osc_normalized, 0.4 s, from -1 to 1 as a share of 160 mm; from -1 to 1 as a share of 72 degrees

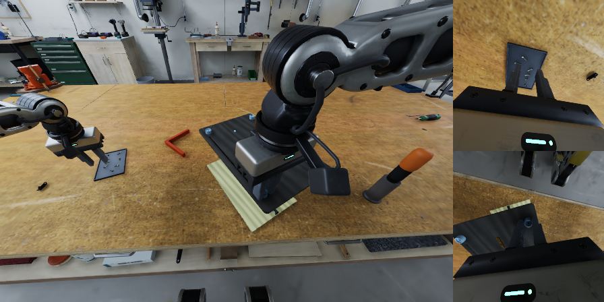R 284 -80 192, 0 0 -100, -45 90 0, 16. L 499 424 70, 16 6 -98, -35 94 0, 30. Base. Head -2 42. Camera 123 -3 438, 74 -3 -67, -3 -100 0

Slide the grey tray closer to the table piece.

[0.000, 0.000, 0.000, 0.000, 0.000, 0.000, 0.99, -0.014, -0.054, -0.226, 0.000, 0.000, 0.000, 0.45, 0.000, 0.000, 0.000, 0.000, 0.000]
